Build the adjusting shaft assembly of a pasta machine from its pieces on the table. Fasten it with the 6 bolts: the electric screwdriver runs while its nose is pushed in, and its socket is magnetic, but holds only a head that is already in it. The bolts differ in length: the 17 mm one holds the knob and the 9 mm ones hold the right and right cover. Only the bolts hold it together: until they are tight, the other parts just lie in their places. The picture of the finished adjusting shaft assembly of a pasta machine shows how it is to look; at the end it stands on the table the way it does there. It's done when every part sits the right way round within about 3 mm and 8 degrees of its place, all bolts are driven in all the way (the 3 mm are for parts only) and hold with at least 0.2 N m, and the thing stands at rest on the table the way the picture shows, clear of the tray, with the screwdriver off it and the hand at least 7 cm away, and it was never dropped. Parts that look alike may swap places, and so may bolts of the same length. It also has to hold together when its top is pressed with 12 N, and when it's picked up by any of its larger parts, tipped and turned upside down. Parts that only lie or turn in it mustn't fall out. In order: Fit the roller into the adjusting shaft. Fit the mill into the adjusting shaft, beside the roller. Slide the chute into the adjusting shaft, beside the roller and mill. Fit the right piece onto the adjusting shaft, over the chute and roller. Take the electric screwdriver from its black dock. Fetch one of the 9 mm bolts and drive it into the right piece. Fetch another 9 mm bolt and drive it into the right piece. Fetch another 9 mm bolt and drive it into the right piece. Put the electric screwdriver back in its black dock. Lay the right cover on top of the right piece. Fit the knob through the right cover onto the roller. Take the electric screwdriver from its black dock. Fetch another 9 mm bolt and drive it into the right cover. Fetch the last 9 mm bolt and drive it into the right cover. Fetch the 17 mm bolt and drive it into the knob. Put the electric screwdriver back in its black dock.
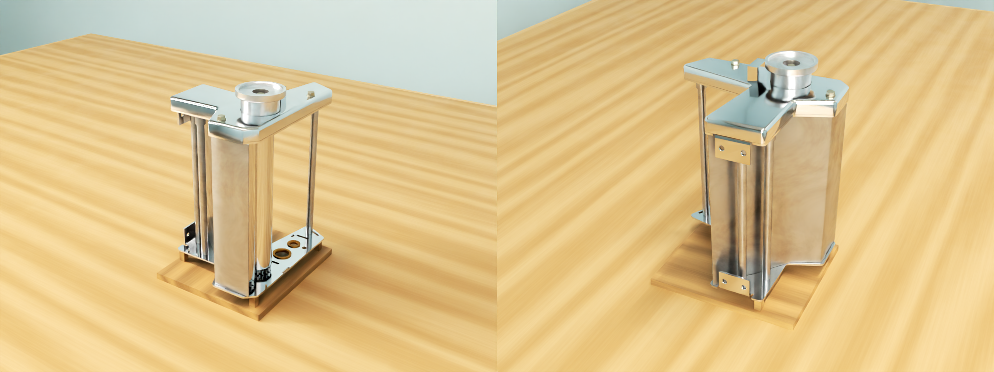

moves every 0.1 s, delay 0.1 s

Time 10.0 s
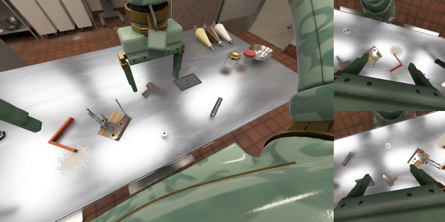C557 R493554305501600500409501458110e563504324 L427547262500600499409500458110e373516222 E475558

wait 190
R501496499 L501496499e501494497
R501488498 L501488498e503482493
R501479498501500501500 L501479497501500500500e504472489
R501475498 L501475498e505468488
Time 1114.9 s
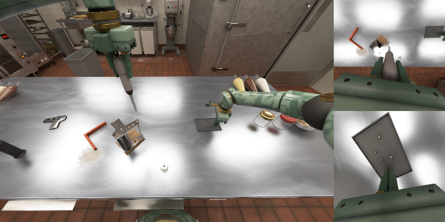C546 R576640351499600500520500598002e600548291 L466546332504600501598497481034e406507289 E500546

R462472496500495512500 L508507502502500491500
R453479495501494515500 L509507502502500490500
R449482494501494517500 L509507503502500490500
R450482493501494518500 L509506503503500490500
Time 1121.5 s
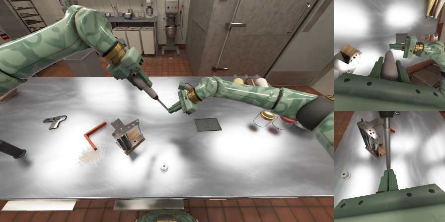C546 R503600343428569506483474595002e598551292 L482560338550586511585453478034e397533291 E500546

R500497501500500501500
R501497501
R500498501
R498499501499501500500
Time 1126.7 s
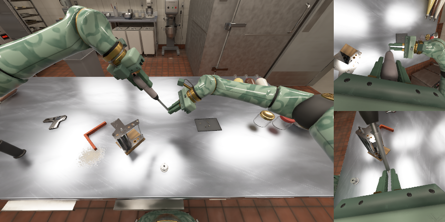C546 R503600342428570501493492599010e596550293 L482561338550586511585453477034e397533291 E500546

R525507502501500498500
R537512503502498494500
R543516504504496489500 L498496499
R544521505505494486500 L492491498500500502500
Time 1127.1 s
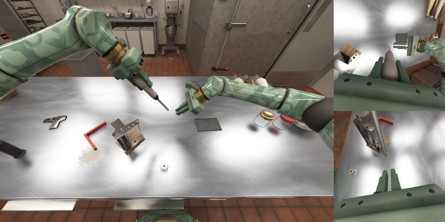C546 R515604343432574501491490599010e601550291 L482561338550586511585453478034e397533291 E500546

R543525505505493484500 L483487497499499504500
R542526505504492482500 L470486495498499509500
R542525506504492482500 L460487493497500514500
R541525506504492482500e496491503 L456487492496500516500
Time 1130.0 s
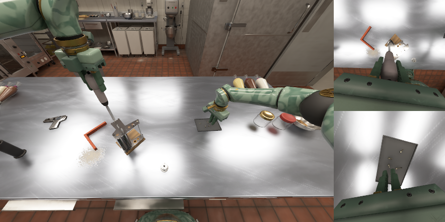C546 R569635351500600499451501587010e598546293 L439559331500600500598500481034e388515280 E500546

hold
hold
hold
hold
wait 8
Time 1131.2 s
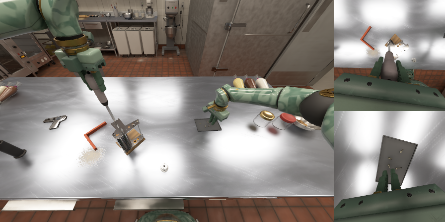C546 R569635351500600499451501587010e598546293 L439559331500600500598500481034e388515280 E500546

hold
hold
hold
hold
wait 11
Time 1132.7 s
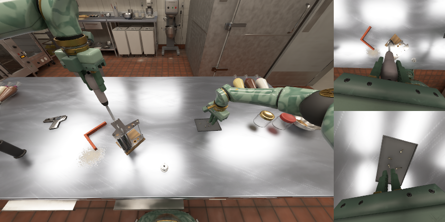C546 R569635351500600499451501587010e598546293 L439559331500600500598500481034e388515280 E500546

hold
hold
hold
hold
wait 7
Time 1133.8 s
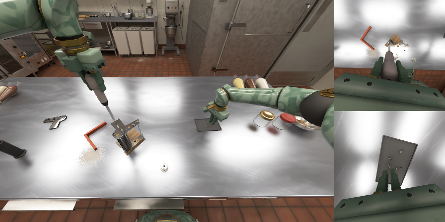C546 R569635351500600499451501587010e598546293 L439559331500600500598500481034e388515280 E500546

hold
hold
hold
hold
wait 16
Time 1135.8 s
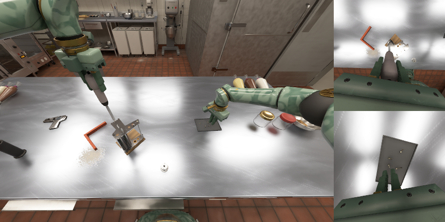C546 R569635351500600499451501587010e598546293 L439559331500600500598500481034e388515280 E500546

hold
hold
hold
hold
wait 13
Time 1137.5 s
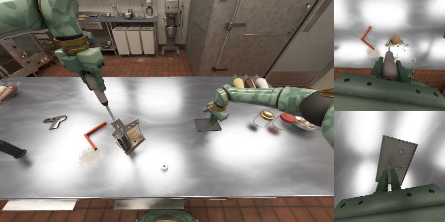C546 R569635351500600499451501587010e598546293 L439559331500600500598500481034e388515280 E500546

hold
hold
hold
hold
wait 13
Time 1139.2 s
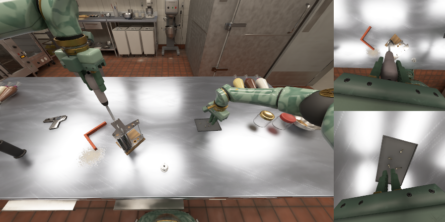C546 R569635351500600499451501587010e598546293 L439559331500600500598500481034e388515280 E500546

hold
hold
hold
hold
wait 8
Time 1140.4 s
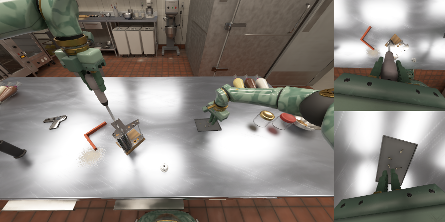C546 R569635351500600499451501587010e598546293 L439559331500600500598500481034e388515280 E500546

hold
hold
hold
hold
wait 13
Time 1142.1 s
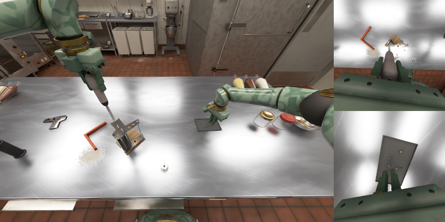C546 R569635351500600499451501587010e598546293 L439559331500600500598500481034e388515280 E500546

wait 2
L500499499
L500500499
L500501499
L500502499
L500502498
L500501498
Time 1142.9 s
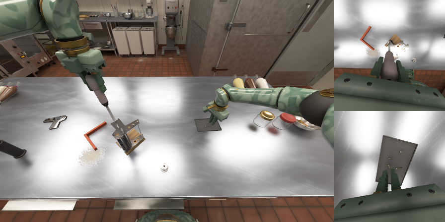C546 R569635351500600499451501587010e598546293 L439560331500600500598500481034e388516280 E500546

L500501499
hold
L500501500
hold
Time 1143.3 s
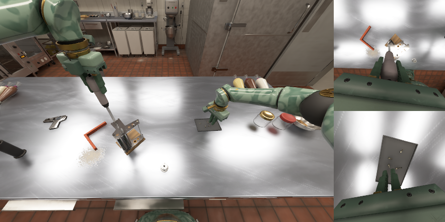C546 R569635351500600499451501587010e598546293 L439561331500600500598500481034e388517280 E500546

L500500499
hold
hold
hold
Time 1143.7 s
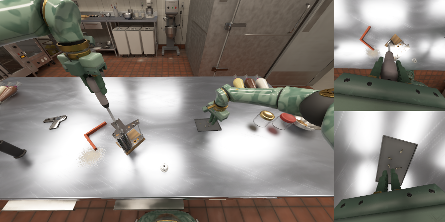C546 R569635351500600499451501587010e598546293 L439561331500600500598500481034e388517280 E500546

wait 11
L500499499
L500500499
L500502500
L500502500
L500502499
L500503499
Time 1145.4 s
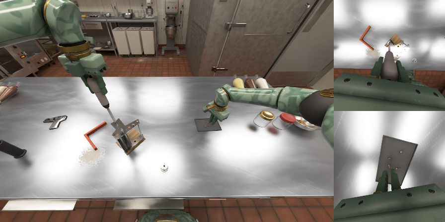C546 R569635351500600499451501587010e598546293 L439562331500600499598499481034e388517281 E500546

L500504499
L500505500
L500506500
hold
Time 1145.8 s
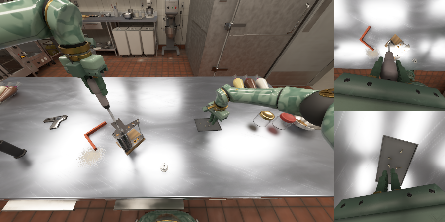C546 R569635351500600499451500587010e598547293 L439563331500600500598500481034e387518281 E500546

hold
hold
L500504500
hold
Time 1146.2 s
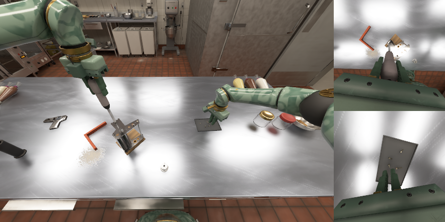C546 R569635351500600499451500587010e598547293 L439563331500600500598500481034e387518281 E500546

hold
L500504499
hold
L499504499
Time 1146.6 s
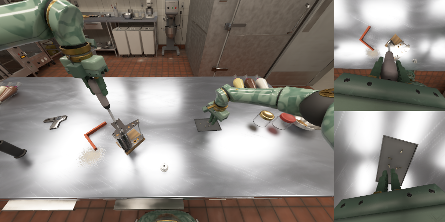C546 R569635351500600499451500587010e598546293 L439563331500600500598500481034e387518281 E500546

hold
L500505500
hold
hold
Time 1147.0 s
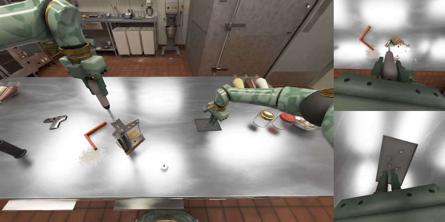C546 R569635351500600499451500587010e598546293 L439563331500600500598500481034e387518281 E500546

hold
hold
hold
hold
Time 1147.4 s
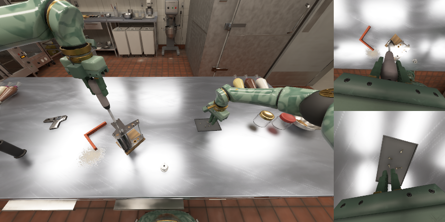C546 R569635351500600499451500587010e598546293 L439564331500600500598500481034e387518281 E500546

hold
hold
hold
hold
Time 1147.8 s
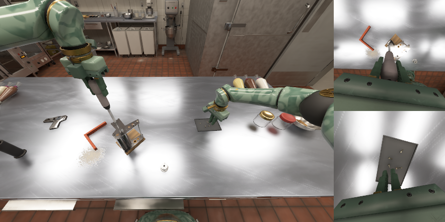C546 R569635351500600499451500587010e598546293 L439564331500600500598500481034e387518281 E500546

hold
hold
hold
hold
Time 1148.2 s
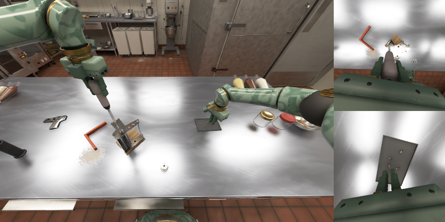C546 R569635351500600499451500587010e598546293 L439564331500600500598500481034e387518281 E500546

hold
hold
hold
hold
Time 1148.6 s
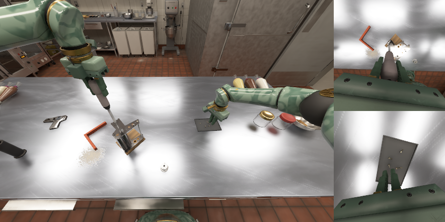C546 R569635351500600499451500587010e598546293 L439564331500600500598500481034e387518281 E500546

L500503499
hold
hold
hold
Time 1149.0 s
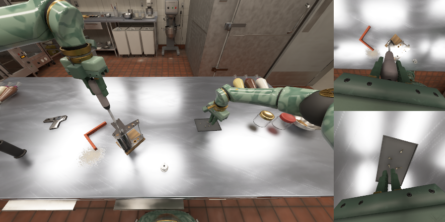C546 R569635351500600499451500587010e598546293 L439564331500600500598500481034e387518281 E500546

hold
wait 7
L500501500
L500497500
L500493500
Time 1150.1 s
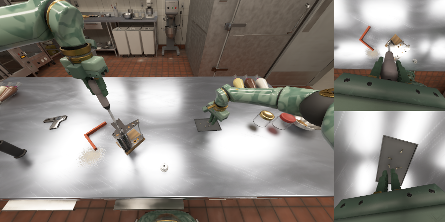C546 R569635351500600499451500587010e598546293 L439564331500600500598500481034e387518281 E500546

L500490499
L501480498
L502470498
L501464499
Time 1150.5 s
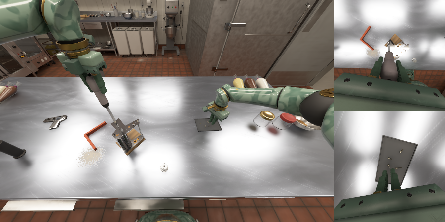C546 R569635351500600499451501587010e598546293 L440561331500600500598499481034e388516280 E500546

L500465499
L500472499
L500485499
hold
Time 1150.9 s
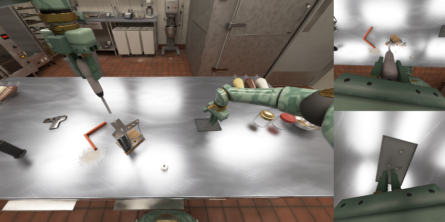C546 R569635351500600499451501587010e598546293 L440547331500600500598500481034e391508279 E500546

hold
hold
hold
hold
hold
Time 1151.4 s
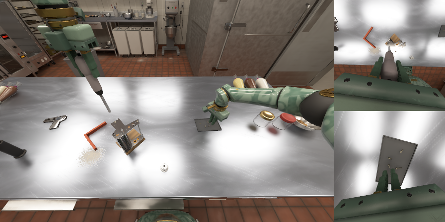C546 R569635351500600499451501587010e598546293 L440545331500600500598500481034e391508279 E500546

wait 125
R500506499500503500500
R501515499500507500500
R501517499500506500500
R501513499500503500500
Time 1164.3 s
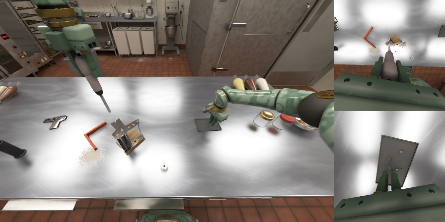C546 R569638351500600499455501589010e597548293 L440545331500600500598500481034e391508279 E500546

R500507499
R500505499
hold
R500501500500501500490
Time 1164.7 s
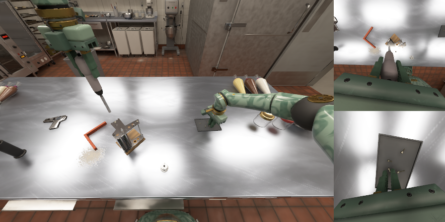C546 R569642350500600499458501591010e596551293 L440545331500600500598500481034e391508279 E500546

hold
R500501499500500500500
hold
hold
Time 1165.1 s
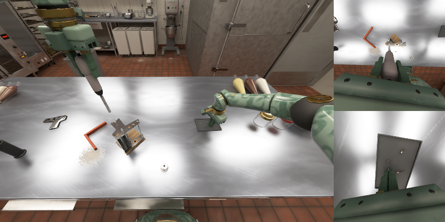C546 R569643351500600499458501591002e596551294 L440545331500600500598500481034e391508279 E500546

hold
hold
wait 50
R500497499 L504500500501500499500
R500489499 L510502501501500496500
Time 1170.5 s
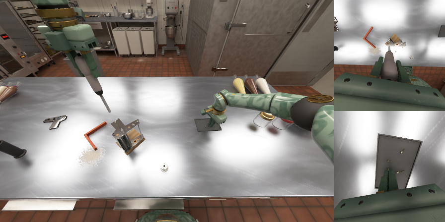C546 R569643351500600499458501591002e596551294 L440545331500600500598500481034e391508279 E500546

R496477500500501502500 L515503502501500494500
R489466499500502504500 L518504503502500493500
R478465498500503508500 L521505503502500492500
R467474496499505513500 L523506503502500491500
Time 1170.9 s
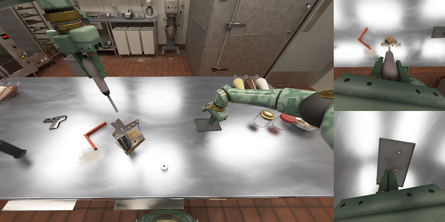C546 R567634351497600500459499591002e598546293 L445547332508600502598493481034e391511281 E500546

R458481494499506516500 L526507504502500490500
R455483493499506517500 L528507505503500489500
R455482492499506517500 L528507505503500489500
R455483492498506518500 L528507503503500489500
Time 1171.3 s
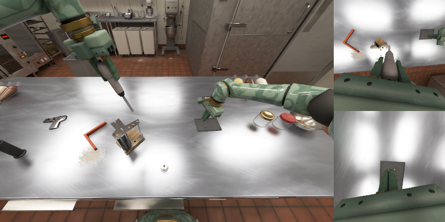C546 R550625349477597500468492594002e600545292 L456550334522598505596480481034e392517284 E500546

R455482494498506518500 L528507503503501489500
R454481495498506518500 L528507504502501489500
R455481495497506517500 L527507505502500489500
R456482494497506517500e495509502 L527506505503500489500
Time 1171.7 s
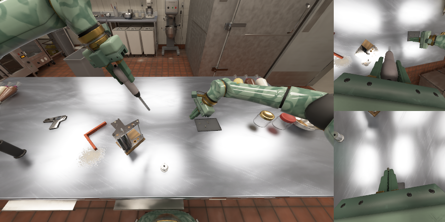C546 R531617347453588501479488597002e601548291 L468554336537593508592466479034e394524288 E500546

R456482495497505517500 L524506504503500491500
R457481494496505517500 L519508502502500493500
R463480495497504514500 L514510501
R473480495499502508500 L511511501501500497500
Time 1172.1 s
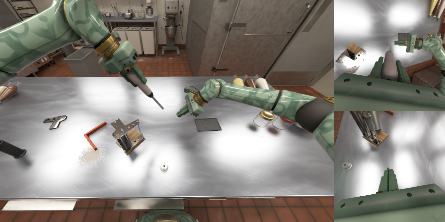C546 R513609345434575501489490599002e598552292 L478557338548587510587455478034e395531290 E500546

R485484496500501503500 L508508501
R494492497 L504503500
hold
hold
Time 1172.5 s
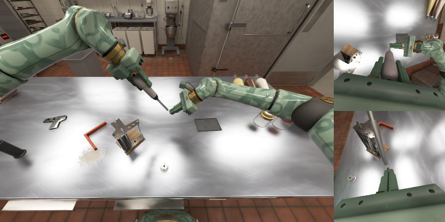C546 R505603343429570501492490599002e597552293 L481561338550586511585453478034e397534291 E500546

hold
hold
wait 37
R499498499503498502500
R496496499507495504500
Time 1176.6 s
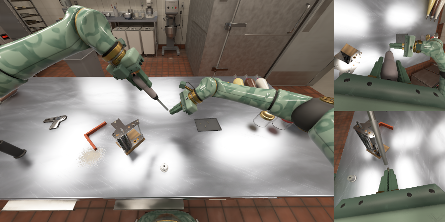C546 R505603343429570501492490599002e596552293 L481561338550586511585453478034e397534291 E500546

R495495499511493504500
R496494499512493502500
R498495499509494500500
R498495499505497500500
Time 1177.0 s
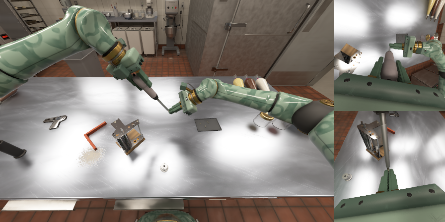C546 R503602343425566504484476596002e598554292 L481561338550586511585453478034e397534291 E500546

R498496499
R498498500
R499498500
R501498500
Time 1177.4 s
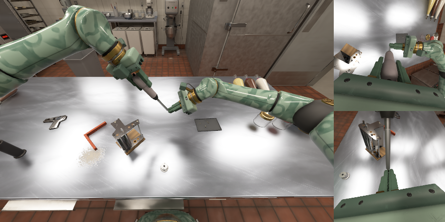C546 R503600343425566505482472594001e597553292 L481561338550586511585453478034e397533291 E500546

R501498501
R499499502
R498500501497502500500
R499499499493505500500
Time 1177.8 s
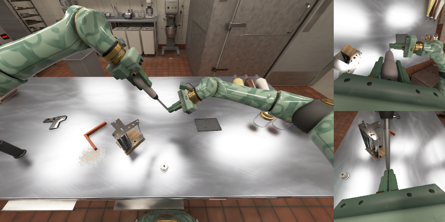C546 R503600344425566505481472594001e597553292 L481561339550586512586453478034e397533291 E500546

R501498498489506500500
R501498497488507500500
R500498497491506500500
R499498496
